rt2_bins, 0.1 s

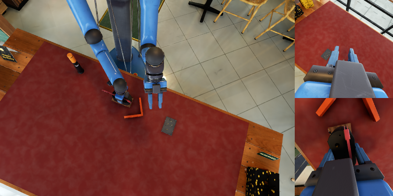R 527 115 66, 0 0 -100, 96 -26 0, 66. L 658 311 421, 73 16 -67, 21 -98 0, 33. Base. Camera 868 245 1154, -31 3 -95, -11 99 7

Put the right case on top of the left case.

0 128 127 128 128 128 128 103 128 128 128 128 128 128 166 128 128 128
